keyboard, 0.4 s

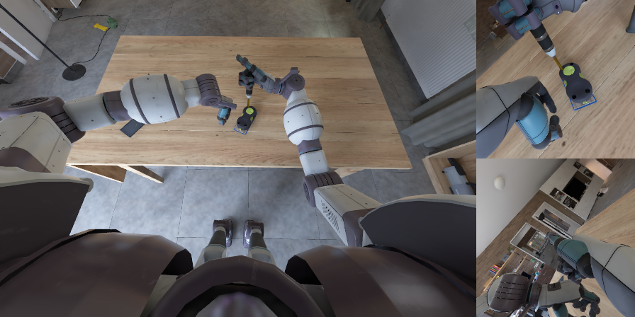R -10 503 523, -85 -3 -52, -52 -1 85, 0, tips 86 116 98, 31 46 79, 7 44 73. L -67 673 465, -8 97 -25, -30 -26 -92, 0, tips 24 -44 133, 27 -73 136, 8 -54 93. Base. Camera 1504, 0 93 36, 100 0 0

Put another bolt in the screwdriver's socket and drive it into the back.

R> r14 s1
